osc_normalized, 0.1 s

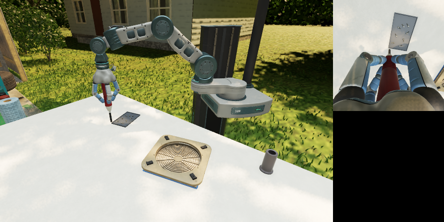R 0 -652 153, 0 -2 -100, 94 34 -1, 27, tips 0 -20 156, 23 0 156, 0 25 156, -23 0 157. Base. Camera 879 -498 523, -87 15 -47, 17 98 0

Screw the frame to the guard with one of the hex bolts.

[0.000, 0.000, 0.000, 0.007, 0.002, -0.035, 0.85, 0.000, 0.000, 0.000, 0.000, 0.000, 0.000, 0.000, 0.000, 0.000, 0.000, 0.000, 0.000, 0.000, 0.000, 0.000]
